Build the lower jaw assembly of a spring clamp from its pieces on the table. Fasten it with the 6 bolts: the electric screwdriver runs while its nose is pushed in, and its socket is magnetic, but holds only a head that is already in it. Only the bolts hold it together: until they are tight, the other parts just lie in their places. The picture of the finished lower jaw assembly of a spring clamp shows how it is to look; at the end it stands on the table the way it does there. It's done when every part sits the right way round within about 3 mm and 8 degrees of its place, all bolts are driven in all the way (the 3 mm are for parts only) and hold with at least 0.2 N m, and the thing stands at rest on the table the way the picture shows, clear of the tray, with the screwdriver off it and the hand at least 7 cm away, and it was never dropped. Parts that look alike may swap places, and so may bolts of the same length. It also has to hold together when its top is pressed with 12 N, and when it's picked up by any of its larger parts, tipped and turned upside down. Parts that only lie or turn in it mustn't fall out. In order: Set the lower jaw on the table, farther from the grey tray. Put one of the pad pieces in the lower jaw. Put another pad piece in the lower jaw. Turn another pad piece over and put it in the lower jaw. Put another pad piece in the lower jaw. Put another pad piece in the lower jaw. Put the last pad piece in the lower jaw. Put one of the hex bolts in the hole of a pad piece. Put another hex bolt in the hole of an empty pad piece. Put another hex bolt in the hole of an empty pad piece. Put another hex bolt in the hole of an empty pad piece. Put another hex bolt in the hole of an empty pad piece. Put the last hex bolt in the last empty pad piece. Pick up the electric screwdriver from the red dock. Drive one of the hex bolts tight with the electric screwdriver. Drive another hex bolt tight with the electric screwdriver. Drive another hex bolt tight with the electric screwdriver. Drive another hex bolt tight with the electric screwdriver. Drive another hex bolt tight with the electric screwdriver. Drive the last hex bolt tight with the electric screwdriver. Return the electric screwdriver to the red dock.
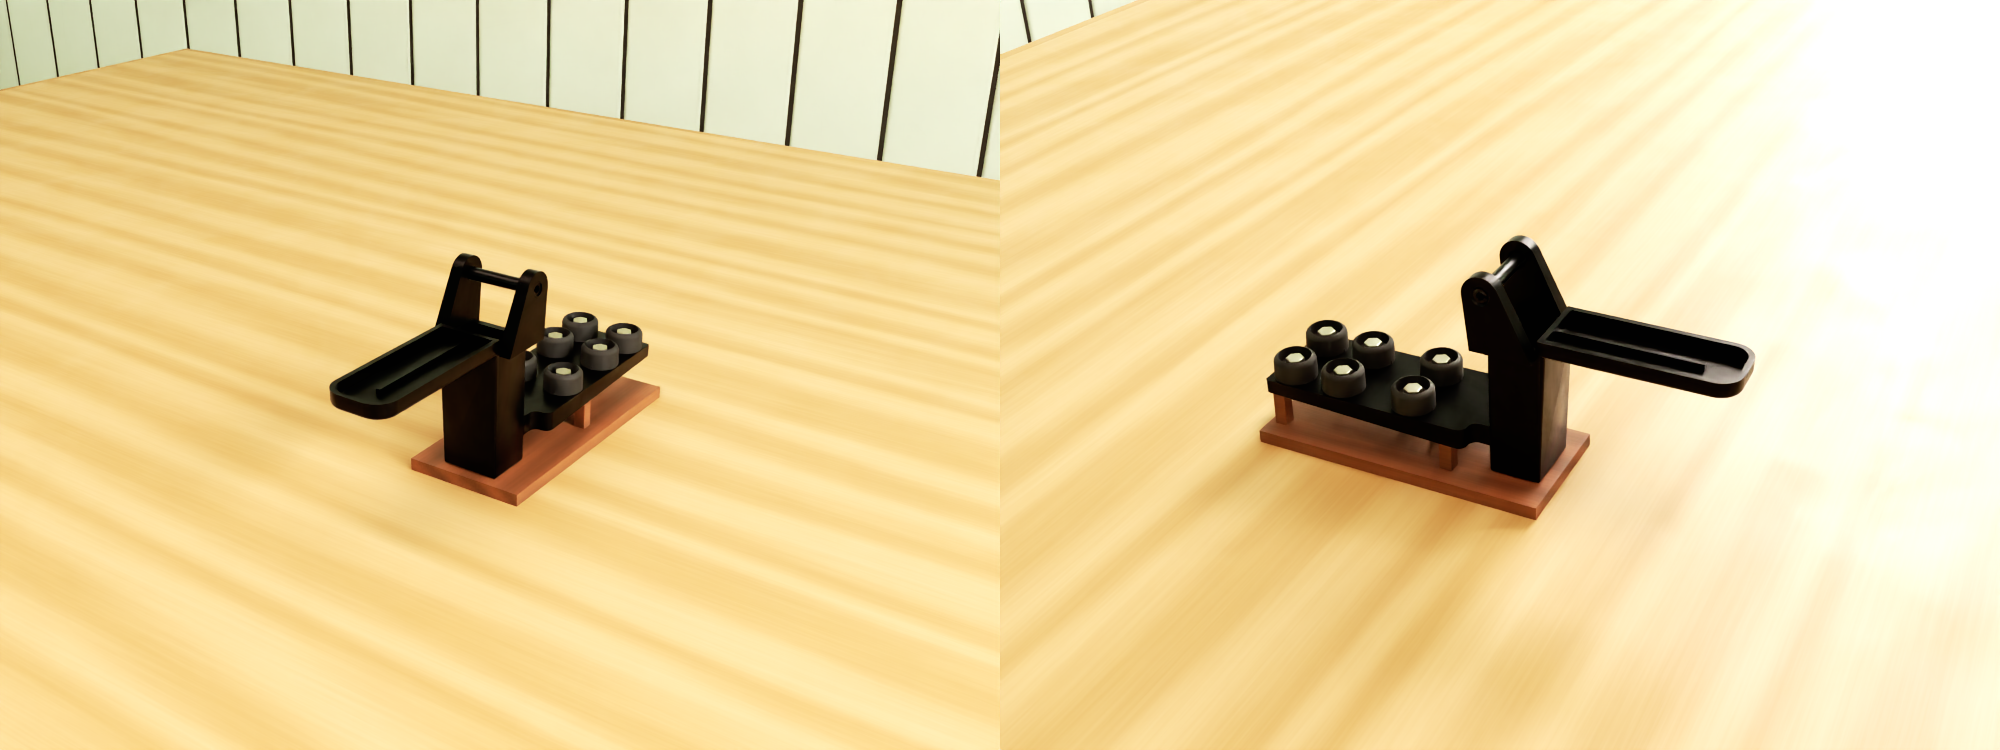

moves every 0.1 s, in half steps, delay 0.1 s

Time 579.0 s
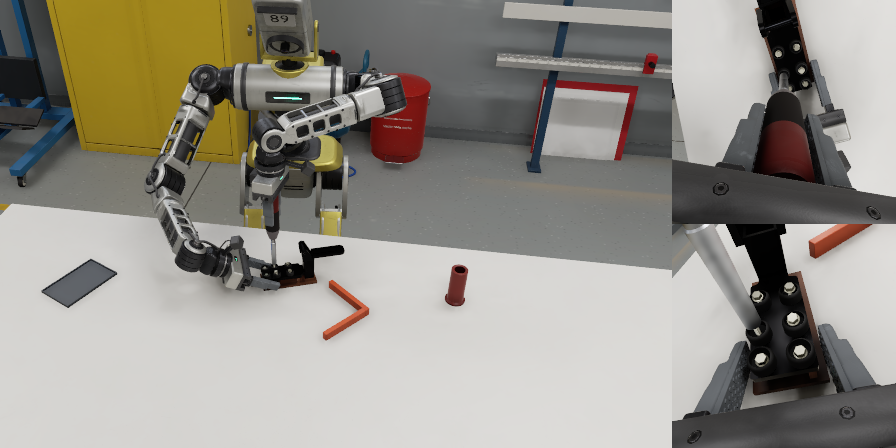C536 R466762553586547521524500403058e391730608 L465721557500600500472500404033e528657591

hold
hold
hold
hold
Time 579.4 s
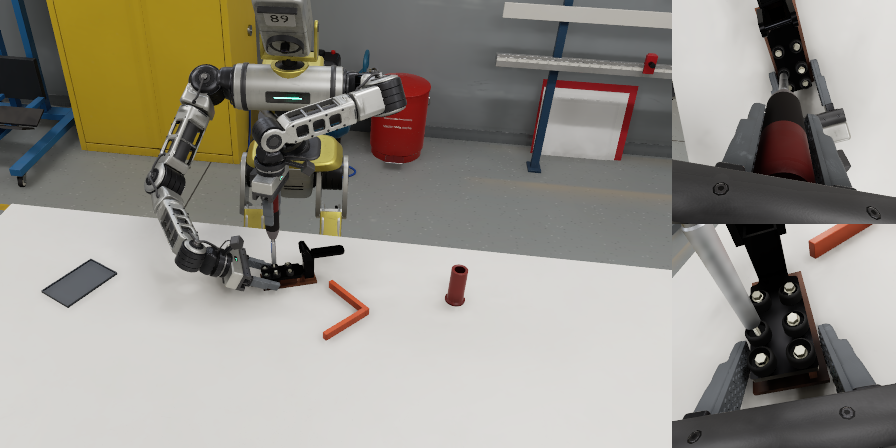C536 R466762553586547521524500403058e391730608 L465721557500600500472500404033e528657591

hold
hold
hold
hold
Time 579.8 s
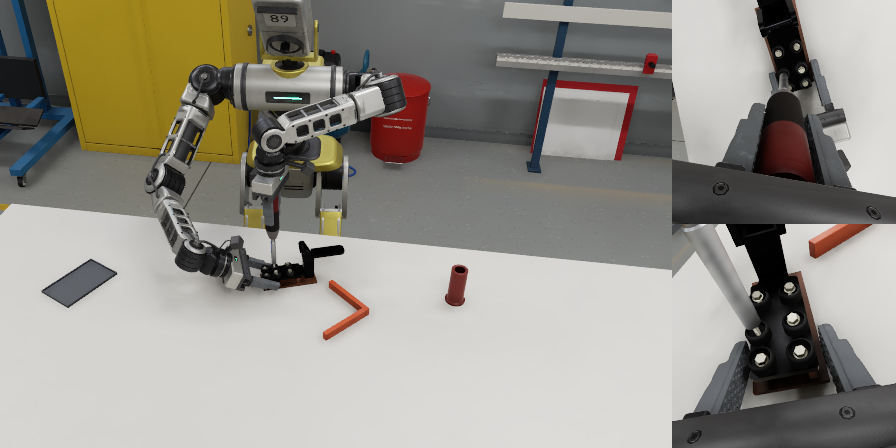C536 R466762553586547521524500403058e391730608 L465721557500600500472500404033e528657591

hold
hold
hold
hold
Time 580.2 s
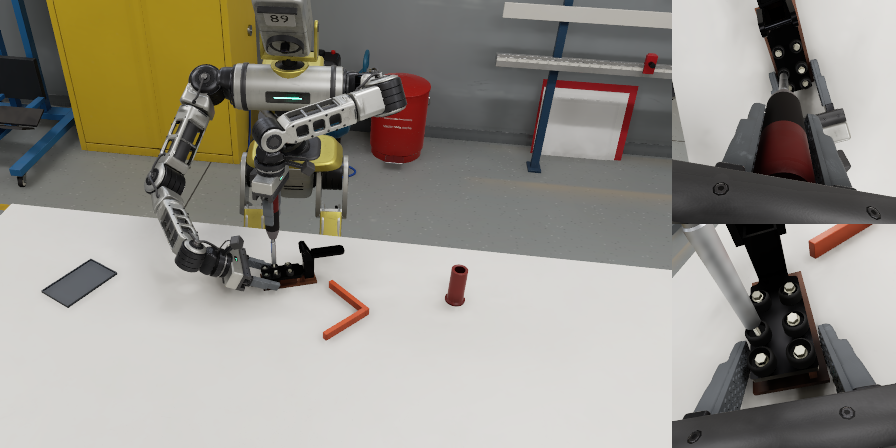C536 R466762553586547521524500403058e391730608 L465721557500600500472500404033e528657591

hold
hold
hold
hold
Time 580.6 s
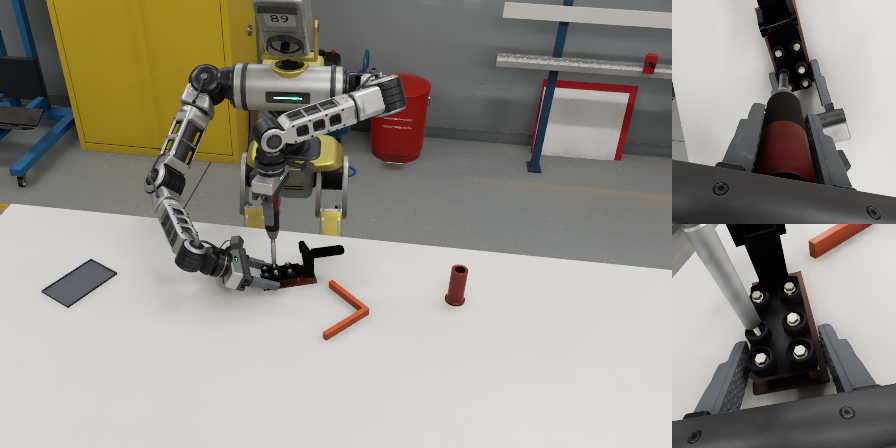C536 R466762553586547521524500403058e391730608 L465721557500600500472500404033e528657591

hold
hold
hold
hold
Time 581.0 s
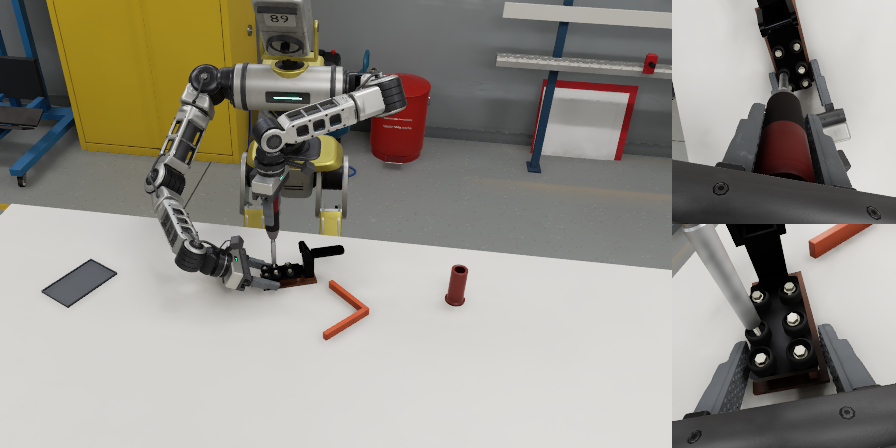C536 R466762553586547521524500403058e391730608 L465721557500600500472500404033e528657591

hold
hold
hold
hold
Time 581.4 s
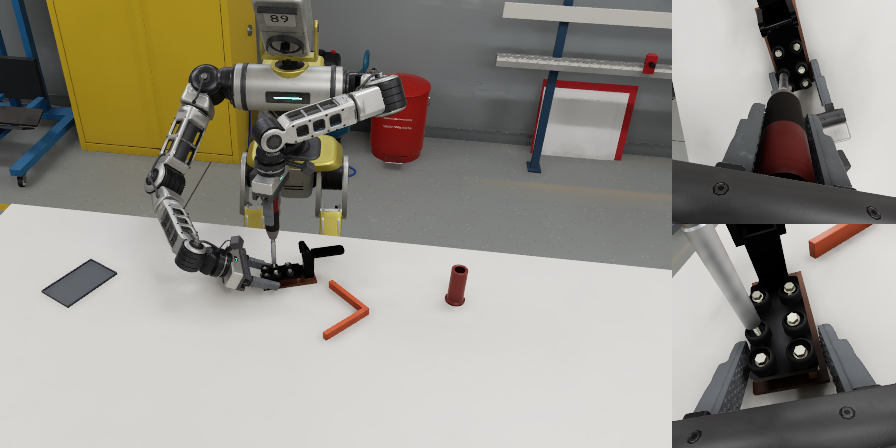C536 R466762553586547521524500403058e391730608 L465721557500600500472500404033e528657591

L500500497
L501500496
L503502497
L501504499
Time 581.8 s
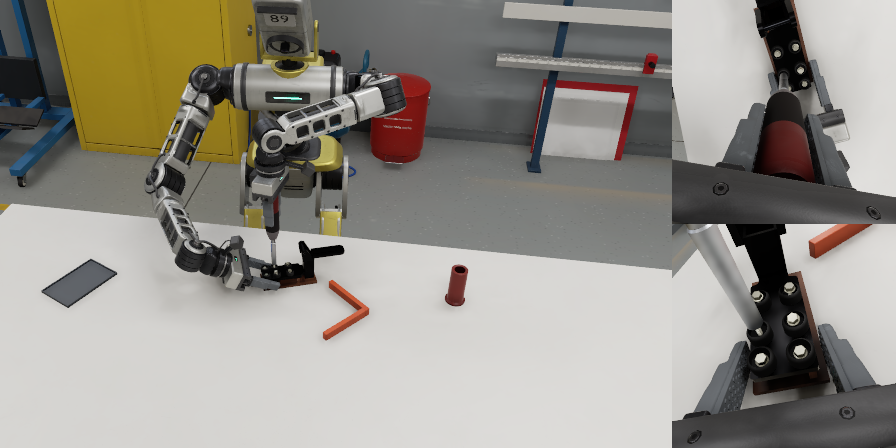C536 R466762553586547521524500403058e391730608 L465721557500600500472500404033e528658591

L500506500
L500508500e499498501
L500506500
L500508497
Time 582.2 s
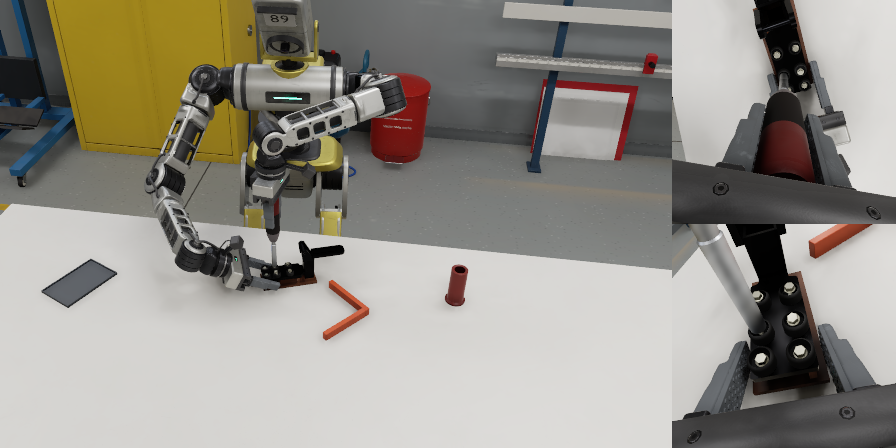C536 R466762553586547521524500403058e391730608 L466722557500600500472500404033e528658591

L500510497
hold
L500508500
L500510500
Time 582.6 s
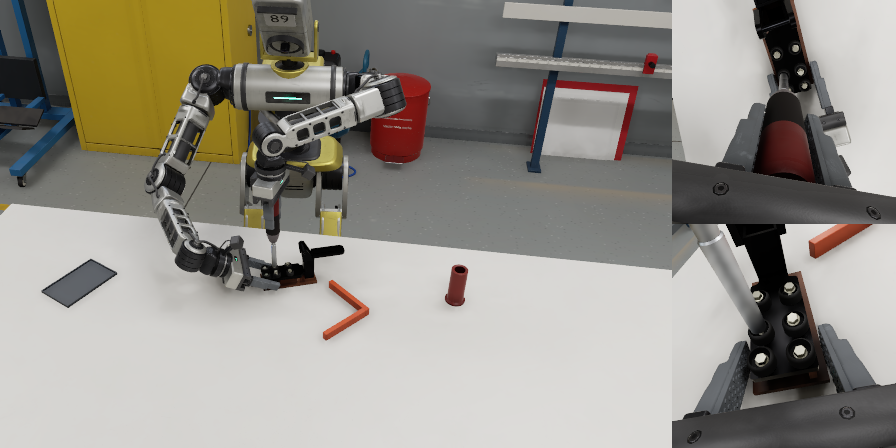C536 R466762553586547521524500403058e391730608 L465723557500600500472500404033e528658590

hold
hold
L500510500
L499510499
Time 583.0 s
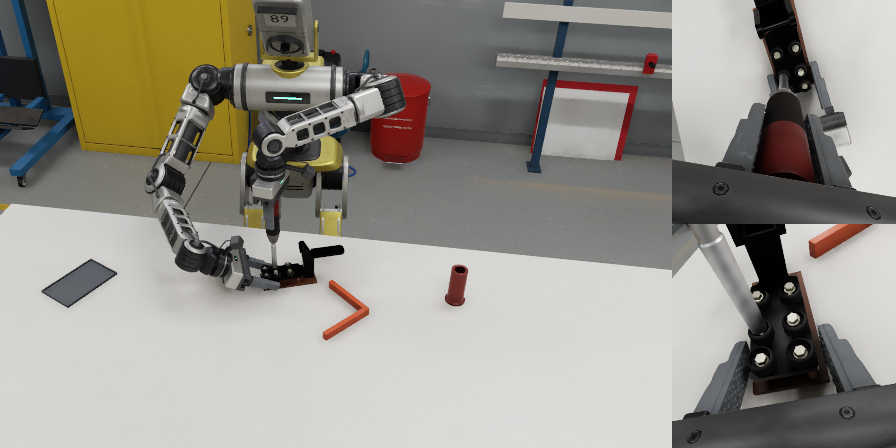C536 R466762553586547521524500403058e391730608 L465723557500600500472500404033e528658590

hold
hold
L499510499
hold
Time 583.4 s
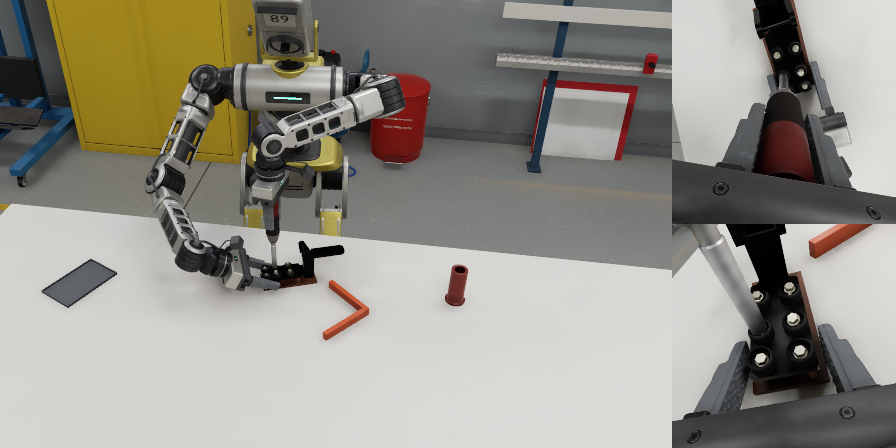C536 R466762553586547521524500403058e391730608 L465724557501600500472500404033e528658590

L500510500
hold
L501510499
hold
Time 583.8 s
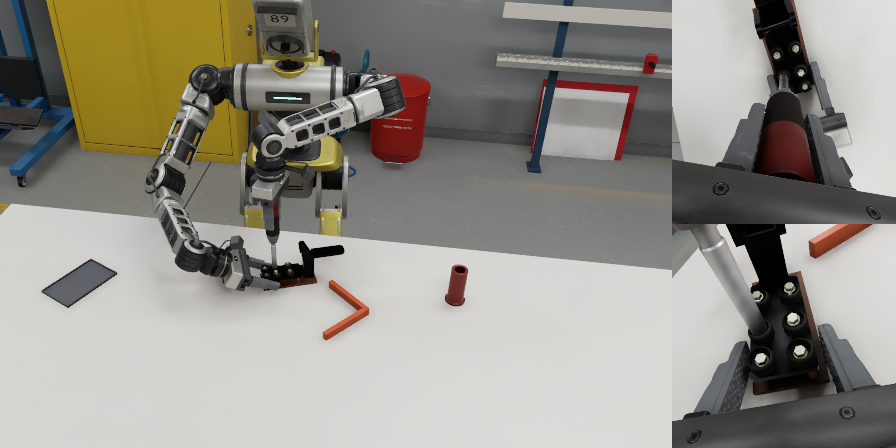C536 R466762553586547521524500403058e391730608 L465724557501600499472500404033e528658590

hold
hold
L500510500
hold
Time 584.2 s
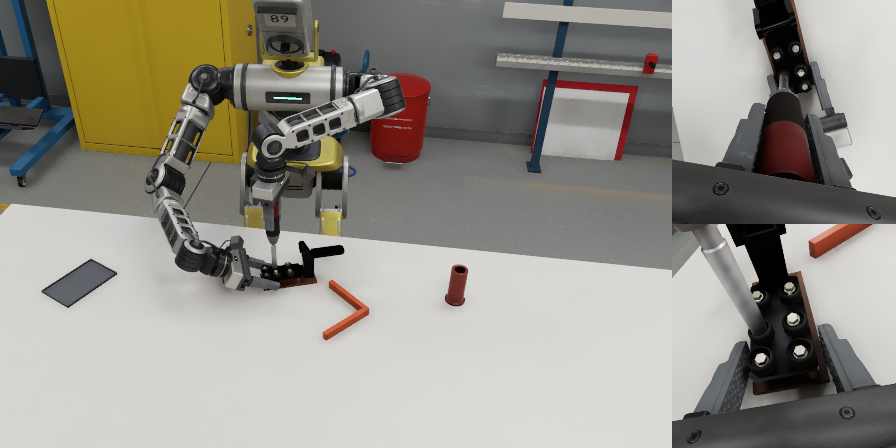C536 R466762553586547521524500403058e391731608 L465724557500600500472500404033e528658590

hold
hold
hold
L501510499
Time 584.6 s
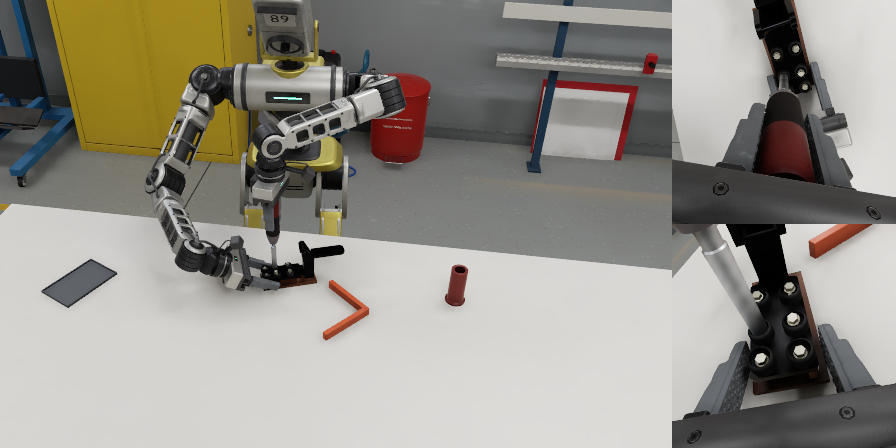C536 R466762553586547521524500403058e391731608 L465724557500600499472500404033e528658590

hold
hold
L500510500
hold
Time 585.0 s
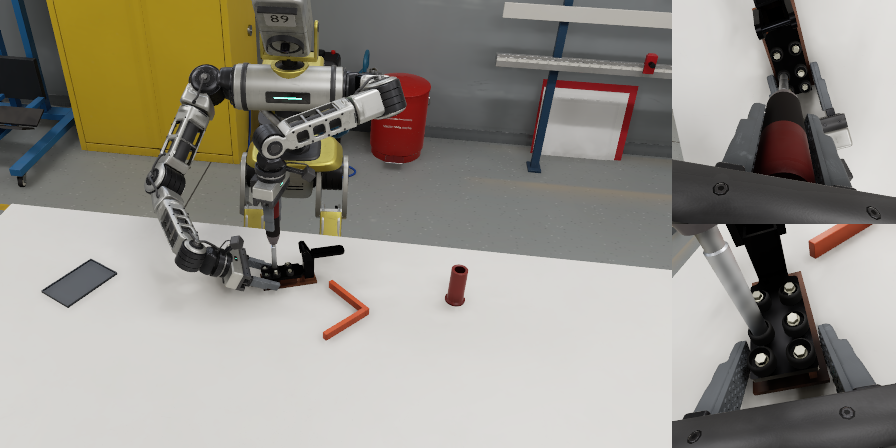C536 R466762553586547521524500403058e391731608 L465724557500600500472500404033e528658590

hold
L500510500
hold
hold
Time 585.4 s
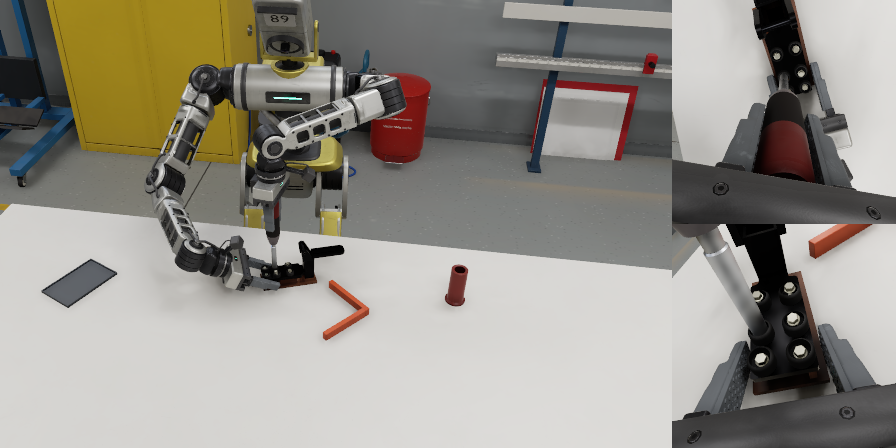C536 R466762553586547521524500403058e391731608 L465725557500600500472500404033e528659590

hold
hold
hold
hold
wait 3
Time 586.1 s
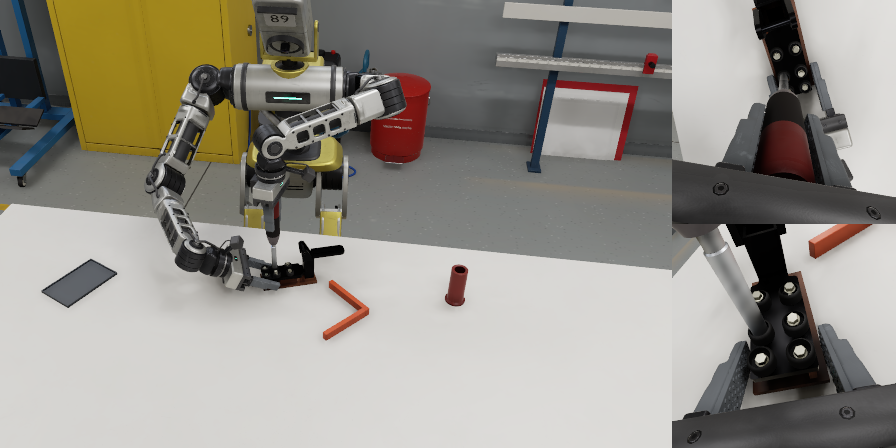C536 R466762553586547521524500403058e391731608 L465725557500600500472500404033e528659590

hold
hold
hold
hold
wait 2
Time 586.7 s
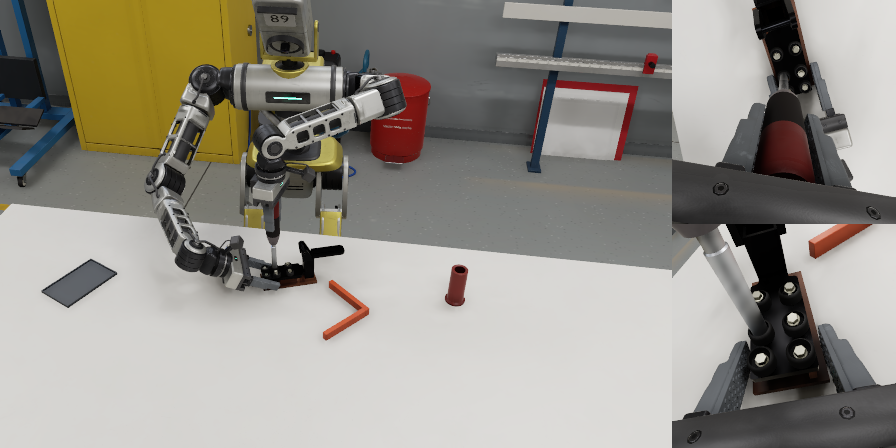C536 R466762553586547521524500403058e391731608 L465725557500600500472500404033e528659590

hold
hold
hold
hold
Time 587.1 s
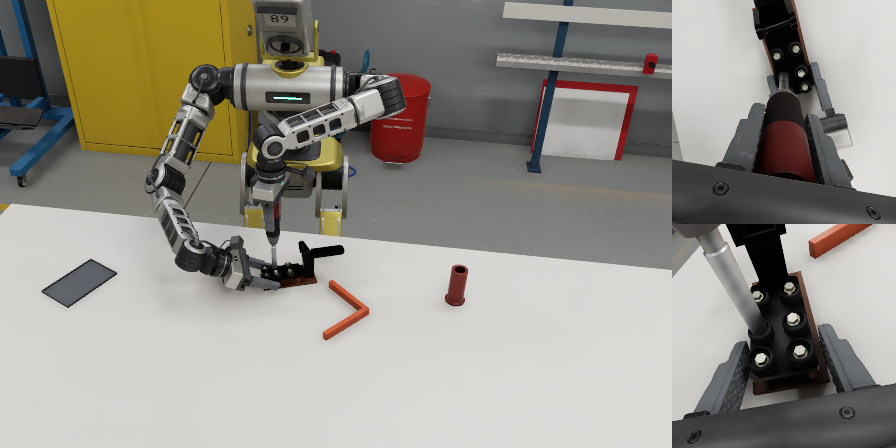C536 R466762553586547521524500403058e391731608 L465725557500600500472500404033e528659590

hold
hold
hold
hold
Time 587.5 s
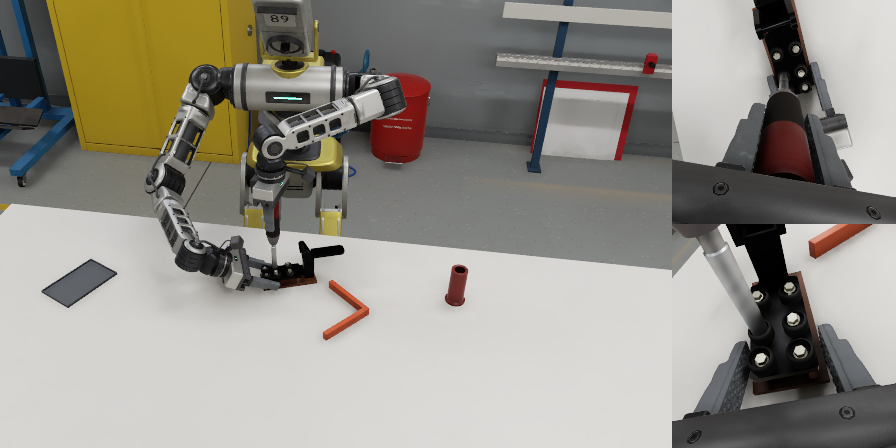C536 R466762553586547521524500403058e391731608 L465725557500600500472500404033e528659590

hold
hold
hold
hold
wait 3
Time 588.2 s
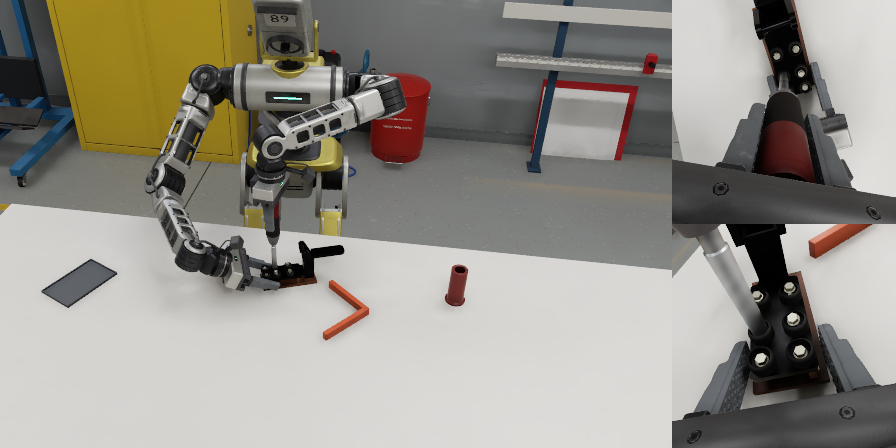C536 R466762553586547521524500403058e391731608 L465725557500600500472500404033e528659590

hold
hold
hold
hold
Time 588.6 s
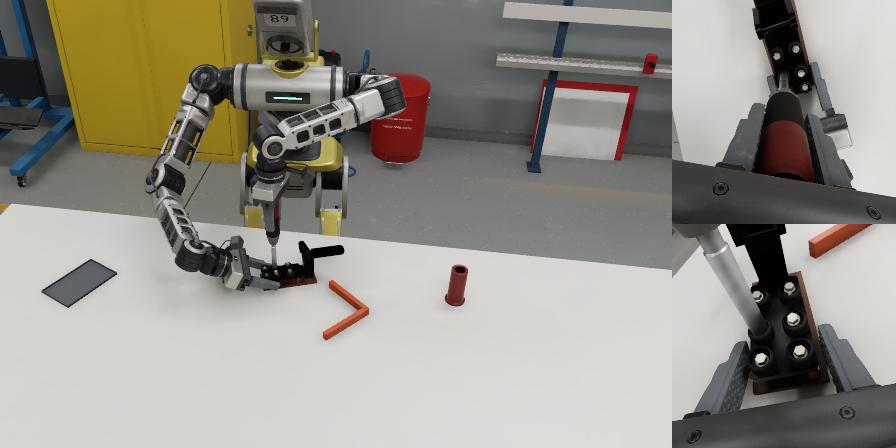C536 R466762553586547521524500403058e391731608 L465725557500600500472500404033e528659590

hold
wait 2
L500502500
L499494499500502500500
L496486493501506496500
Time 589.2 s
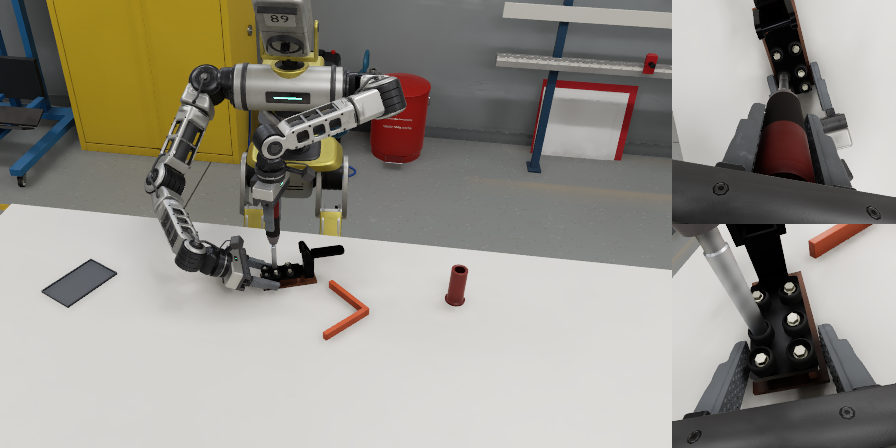C536 R466762553586547521524500403058e391731608 L465724557500600500472500404033e528658590

L490478488500512492500
L485472478497522483500
L482480475495530479500
L485494481495522485500
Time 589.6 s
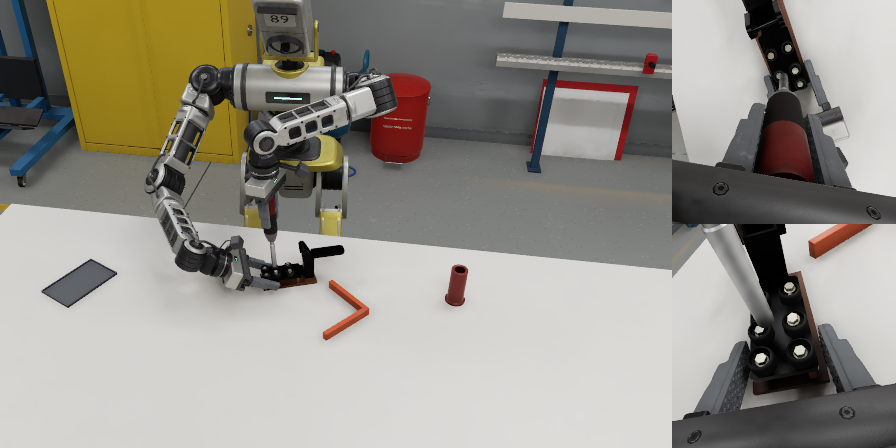C536 R466762553586547521524500403058e391731608 L463720554507600499462502407033e521658591

L493504490497510492500
L500506497
L500506500
hold
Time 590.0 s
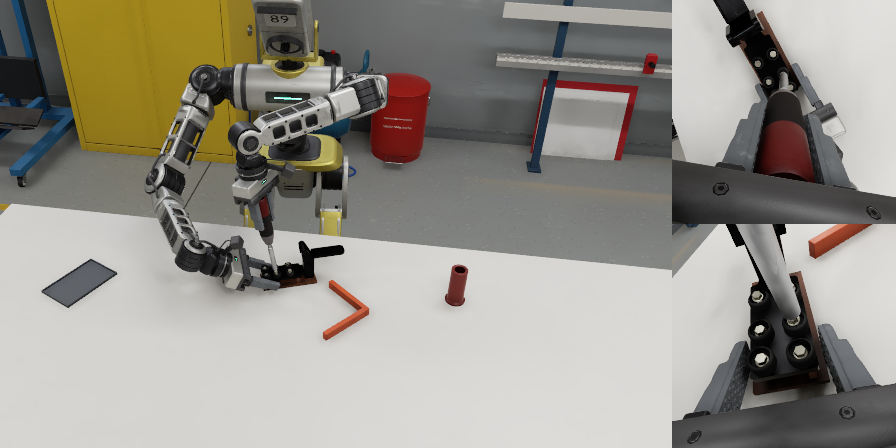C536 R466762553586547521524500403058e391731608 L461720551515599496453504412033e514659591

hold
hold
hold
hold
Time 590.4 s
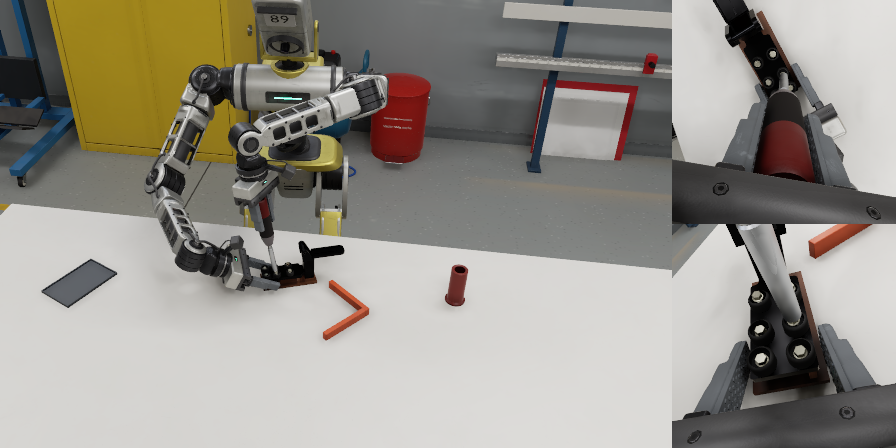C536 R466762553586547521524500403058e391731608 L462721551515599496453504412033e514659591

hold
hold
hold
hold
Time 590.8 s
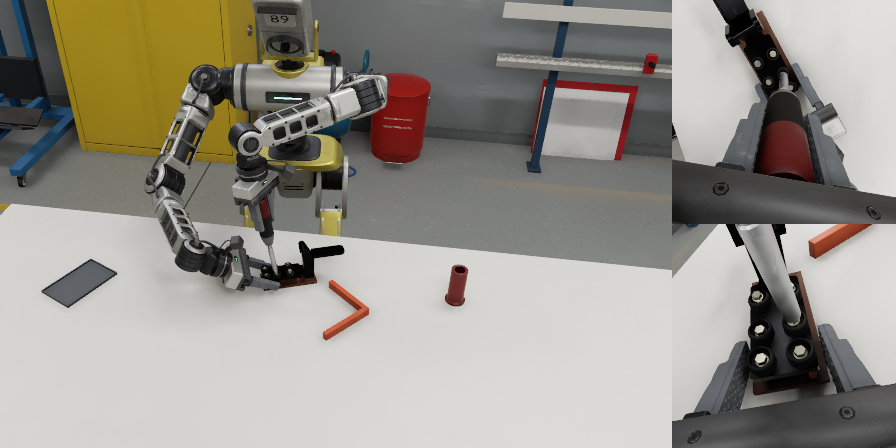C536 R466762553586547521524500403058e391731608 L461721551515599496453504412033e514659591

hold
hold
hold
hold
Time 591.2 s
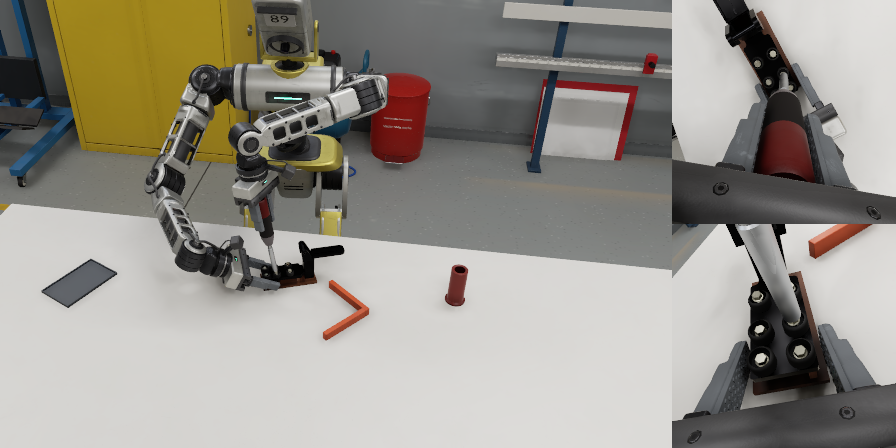C536 R466762553586547521524500403058e391731608 L461721551515599496453504412033e514659591

hold
hold
hold
hold
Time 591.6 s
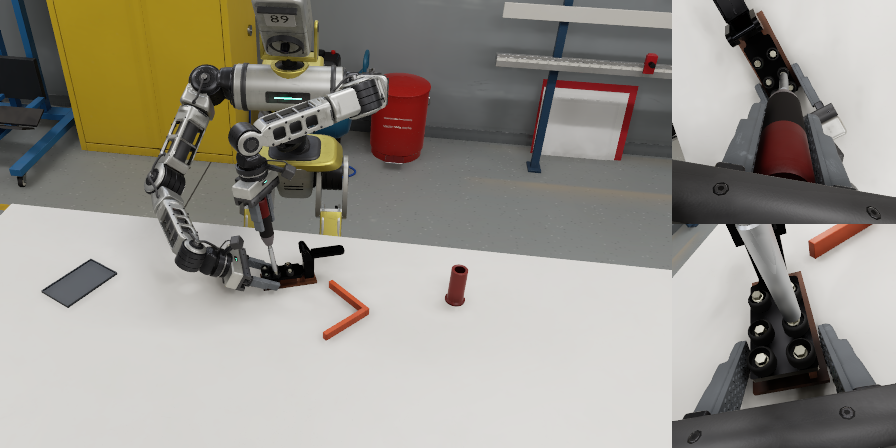C536 R466762553586547521524500403058e391731608 L461721551515599496453504412033e514659591

hold
L501502501
L503506500
L503508500
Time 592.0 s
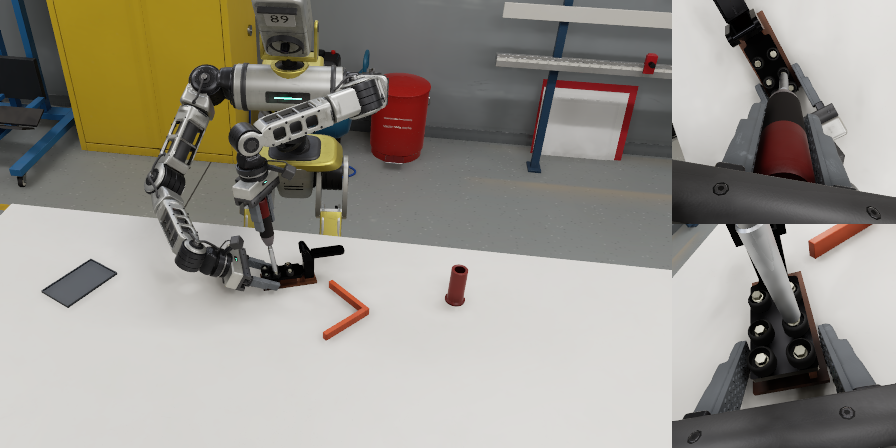C536 R466762553586547521524500403058e391731608 L462721552515599496453504412033e515659591

L503506500501500501500
L511502500503500508500
L521498498505500515500
L527500495505500518500
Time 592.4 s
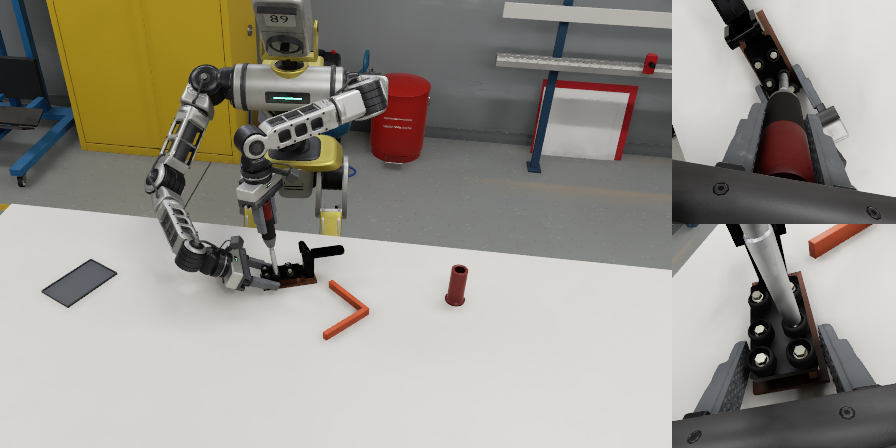C536 R466762553586547521524500403058e391730608 L463722551511599497453503412033e517660590

L525502494505504518500
L517502494503520511500
L506502497501538501500
L500502500499552499500
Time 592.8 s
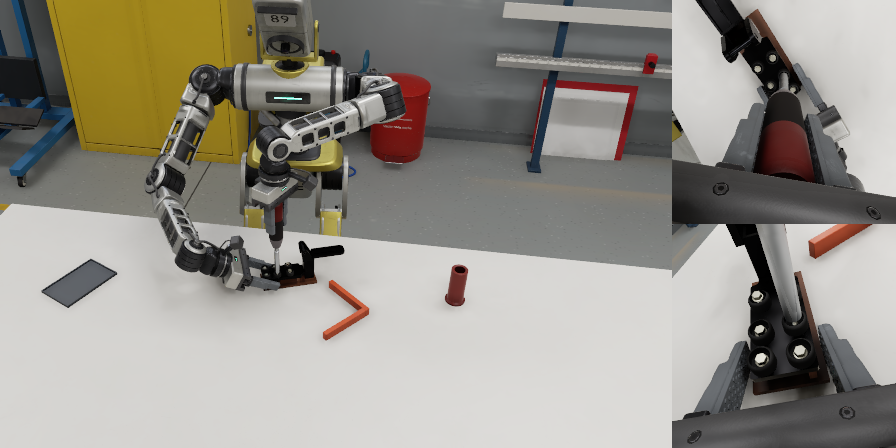C536 R466762553586547521524500403058e391731608 L468722550499600500443500418033e528661589

L500502500500560500500
L500502500501562499500
L499502499501562499500
L500502500500560500500
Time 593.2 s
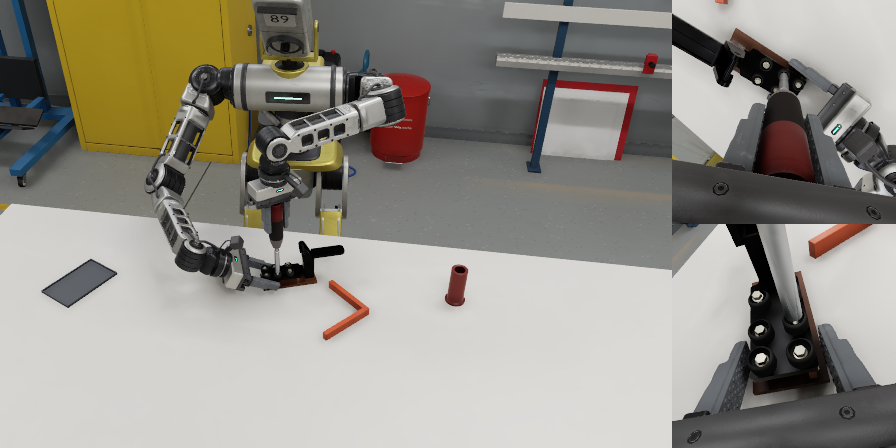C536 R466762553586547521524500403058e391731608 L468722550500600500413500451033e528663589

L499502501501556499500
L501500501501550499500
L503504500503542497500
L500500500501514499500
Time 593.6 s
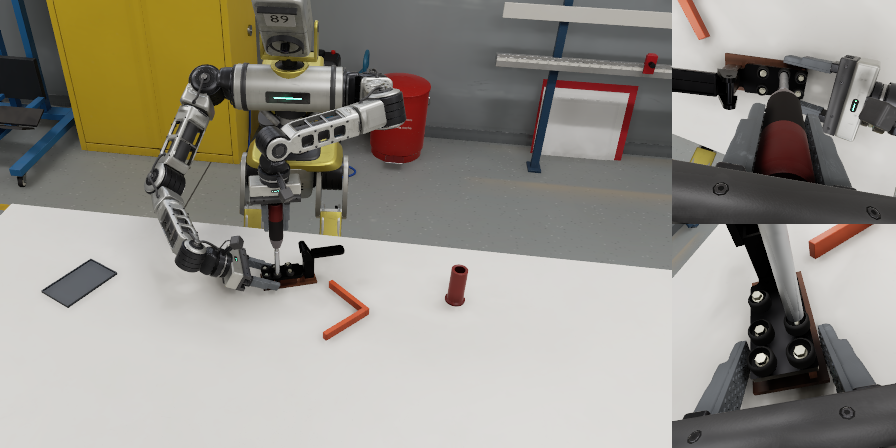C536 R466762554586546521524500403058e391731608 L467722550500600500401500490033e529664588

L500500500500484500500
L500500500500466500500
L500500500500456500500
L500500500500452500500
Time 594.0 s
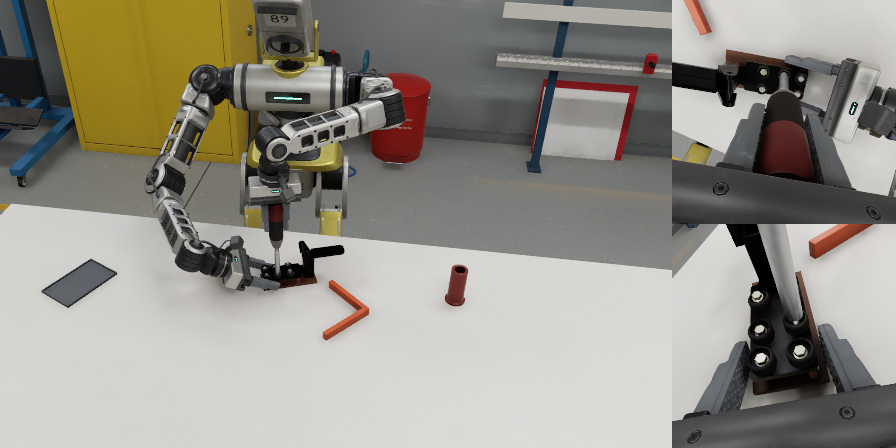C536 R466762554586546521524500403058e391731608 L468722550500600500403500477033e529664588

L500502500500452500500e497488503
L500500500500452500500
L500500500500454500500
L501500499500454500500
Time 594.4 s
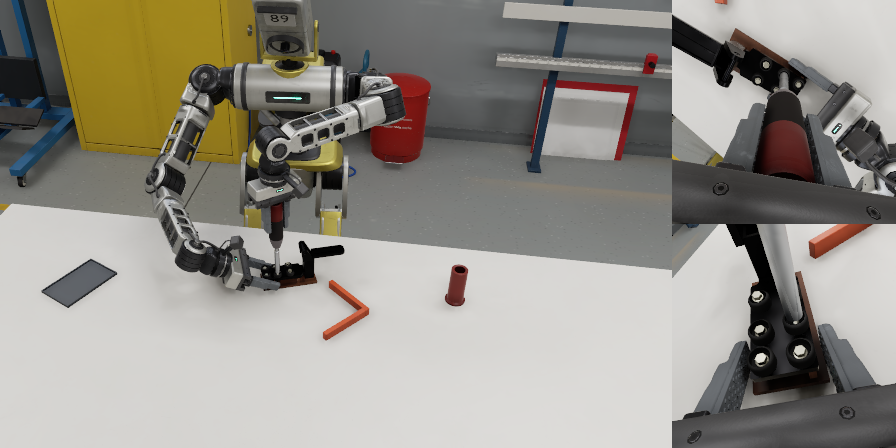C536 R466762553586546521524500403058e391730608 L468722550500600500418500443033e528662589

L501500499500452500500
L500500500500452500500
L501500501501454499500
L501502501501454499500
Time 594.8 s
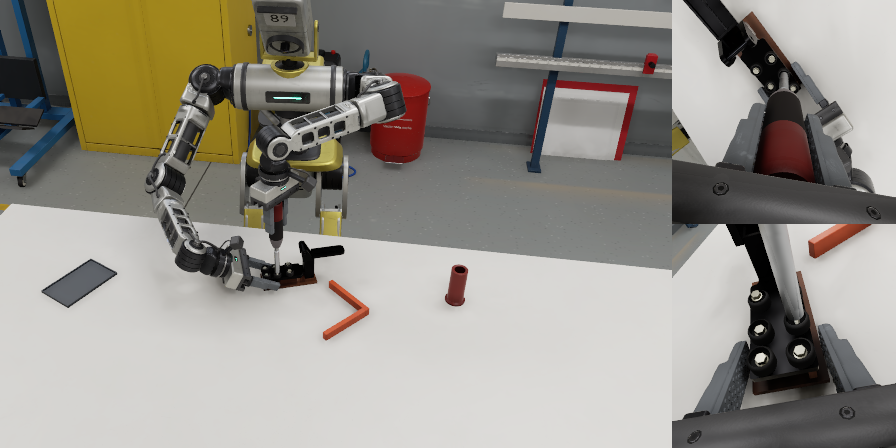C536 R466762553586546521524501403058e391730608 L468722550499600499444499417033e528661589

L503500500501454496500
L501500501503468497500
L501496501504482498500
L499494501501492499500
